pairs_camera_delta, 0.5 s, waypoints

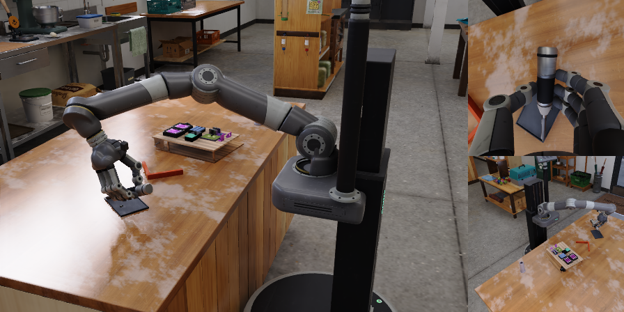R -318 104 1474, 50 82 27, -50 53 -68, 28, tips 0 -27 176, 30 24 178, 0 24 177, -30 24 178. Base. Camera 751, -2 -92 -39

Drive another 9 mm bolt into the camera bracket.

position x=-2 y=-1 z=+3 rotation rx=-6.3 ry=+1.5 rz=+5.3 grip=-15 thumb thumb_x=+0 thumb_y=+27 thumb_z=-11 index index_x=+0 index_y=-15 index_z=-5 middle middle_x=+0 middle_y=-14 middle_z=-5 ring ring_x=+0 ring_y=-14 ring_z=-4 | base forward=+0 left=+0 turn_left=+0.0
